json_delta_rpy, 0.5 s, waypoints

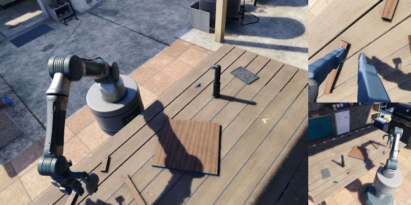R 427 -494 831, 0 2 -100, 79 62 1, 40. Base. Camera 1044 -436 1770, -57 40 -72, 69 71 -15

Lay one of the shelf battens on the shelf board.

{"arm": {"position": {"x": -14.5, "y": -58.1, "z": -26.7}, "rotation": {"roll": -0.4, "pitch": 0.0, "yaw": -6.7}}, "base": {"forward": 0.0, "left": -0.2, "turn_left": 0.0}}
